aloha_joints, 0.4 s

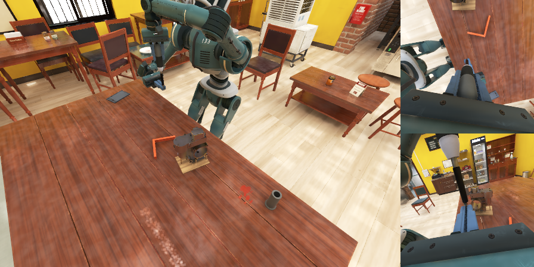R joints 23 37 -33 118 -70 51 -57, 372 -7 263, 0 99 -10, 100 0 0, 3. L joints 128 15 -94 92 -54 95 137, 375 4 430, 1 1 -100, 87 -50 0, 30. Torso joints 401. Base. Camera 802 780 766, -48 -53 -70, -75 66 1
[2.227, 0.260, -1.638, 1.606, -0.943, 1.663, 2.400, 0.28, 0.397, 0.654, -0.582, 2.060, -1.222, 0.889, -0.990, 0.03, 0.401, 0.000, 0.000, 0.000]

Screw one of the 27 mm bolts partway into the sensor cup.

[2.228, 0.260, -1.638, 1.605, -0.942, 1.664, 2.400, 0.00, 0.410, 0.652, -0.586, 2.065, -1.228, 0.886, -0.973, 0.00, 0.401, 0.000, 0.000, 0.000]
